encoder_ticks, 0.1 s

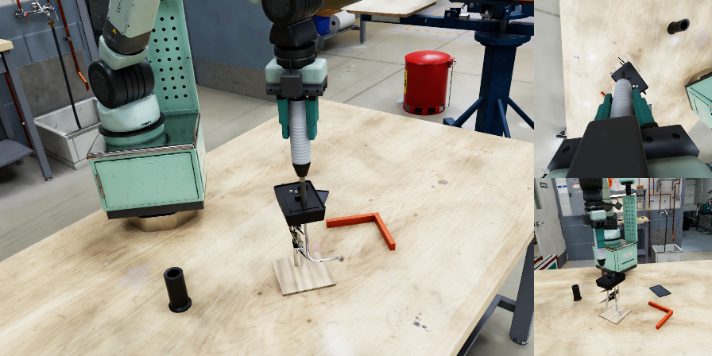R joints -42 30 5 83 -3 68 68, 368 349 365, 0 0 -100, -34 -94 0, 35. Camera 1174 269 727, -87 2 -49, 7 99 -9
1566,2390,2108,2988,2016,2820,2823,35

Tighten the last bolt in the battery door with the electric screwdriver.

1566,2391,2108,2992,2015,2814,2823,0
